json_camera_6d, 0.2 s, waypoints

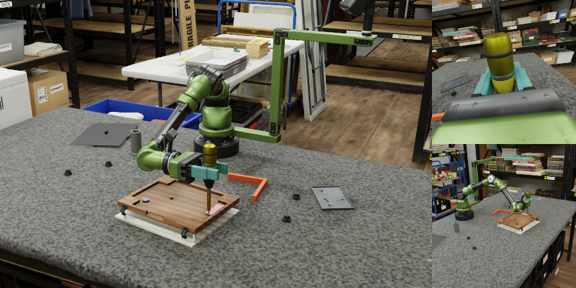R 7 71 1342, 90 14 -42, -44 27 -85, 42. Camera 731, 1 -93 -36
{"arm": {"position": [0.007, 0.071, 1.342], "rotation": [0.006, -0.953, -0.304, -0.445, 0.270, -0.854], "gripper": 0.042}}

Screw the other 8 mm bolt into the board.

{"arm": {"position": [0.007, 0.071, 1.342], "rotation": [0.008, -0.953, -0.303, -0.444, 0.269, -0.855], "gripper": 0.032}}
